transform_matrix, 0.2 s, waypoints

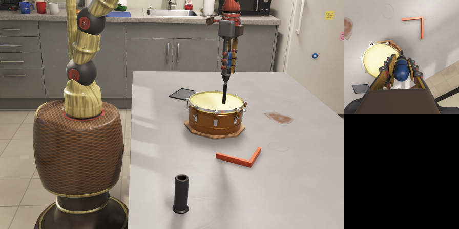R 596 -251 300, 1 0 -100, -57 -82 -1, 30. Base. Camera 264 -1623 694, 9 92 -39, 100 -8 3
matrix: 0.819 -0.574 0.011 0.596 -0.574 -0.819 0.003 -0.251 0.008 -0.009 -1.000 0.300; gripper: 0.030
base: 0.000 0.000 0.000

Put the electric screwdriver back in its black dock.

matrix: 0.819 -0.574 0.006 0.573 -0.574 -0.819 -0.001 -0.302 0.006 -0.002 -1.000 0.304; gripper: 0.000
